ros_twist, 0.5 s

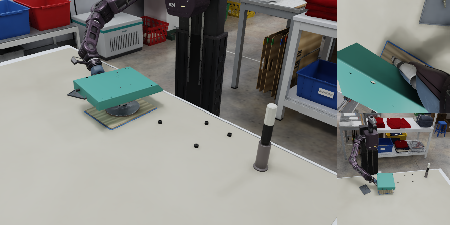R 597 -27 102, 38 92 0, -7 3 -100, 0, tips 52 82 66, 19 35 48, 4 37 47, -11 37 45, -24 39 45. Base. Camera 1421 877 705, -70 -50 -51, -58 81 1

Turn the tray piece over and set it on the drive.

twist: {linear: {x: 0.000, y: 0.002, z: -0.009}, angular: {x: 0.01, y: 0.00, z: 0.00}}
gripper: {position: 0.000}
thumb: {thumb_x: 0.000, thumb_y: 0.000, thumb_z: 0.000}
index: {index_x: 0.000, index_y: 0.000, index_z: 0.000}
middle: {middle_x: 0.000, middle_y: 0.000, middle_z: 0.000}
ring: {ring_x: 0.000, ring_y: 0.000, ring_z: 0.000}
little: {little_x: 0.000, little_y: 0.000, little_z: 0.000}
cmd_vel: {linear: {x: 0.000, y: 0.000}, angular: {z: 0.000}}
